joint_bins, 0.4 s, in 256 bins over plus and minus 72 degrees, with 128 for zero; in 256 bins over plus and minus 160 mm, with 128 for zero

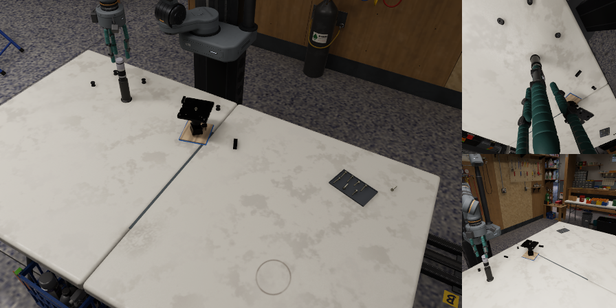R joints 34 -20 6 109 -22 78 54, 469 -155 222, -1 0 -100, -100 0 1, 54. Torso joints 682. Base. Camera 1535 865 1098, -64 -30 -71, -46 89 4

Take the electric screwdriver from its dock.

128 128 129 136 132 115 132 107 128 128 128 128
